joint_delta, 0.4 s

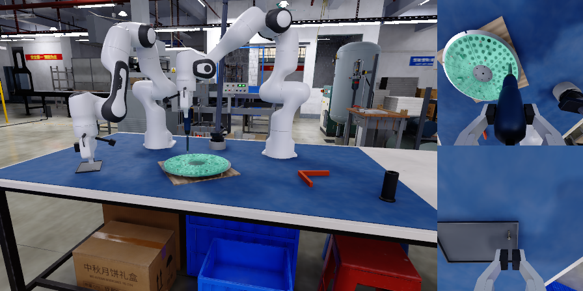R joints 6 22 -13 139 20 23 33, 528 -433 51, -3 5 -100, 84 54 0, 5. L joints 15 -1 47 135 0 45 -13, 291 -83 233, 1 0 -100, -97 -25 -1, 36. Camera 1406 326 380, -95 -21 -24, -22 97 1

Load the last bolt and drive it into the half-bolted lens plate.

R517515492512490446516502 L500499500500501501500491
